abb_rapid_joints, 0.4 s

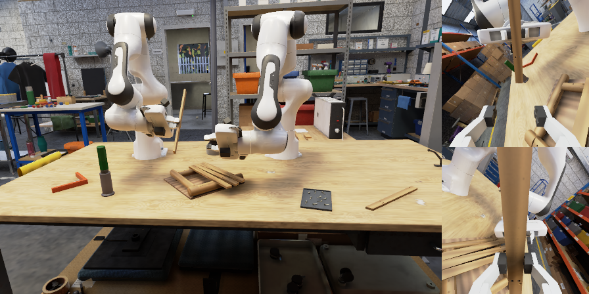R joints 13 -2 -1 156 99 81 -15, 400 -94 244, -1 100 -8, 76 5 64, 20. L joints 14 21 2 140 105 84 -27, 466 39 179, 0 -100 0, -71 0 -71, 50. Camera 1460 198 436, -96 -11 -26, -10 99 -4
T_ROB_R: MoveAbsJ [12.9,-1.5,-0.6,156.3,99.1,81.2,-15.1], vmax, fine, tool0;
T_ROB_R: g_MoveTo 20.5;
T_ROB_L: MoveAbsJ [14.4,21.3,2.3,139.7,105.4,84.0,-26.9], vmax, fine, tool0;
T_ROB_L: g_MoveTo 49.8;

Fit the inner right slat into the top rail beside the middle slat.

T_ROB_R: MoveAbsJ [18.1,1.8,4.8,153.8,110.9,80.4,-22.1], vmax, fine, tool0;
T_ROB_R: g_MoveTo 0.0;
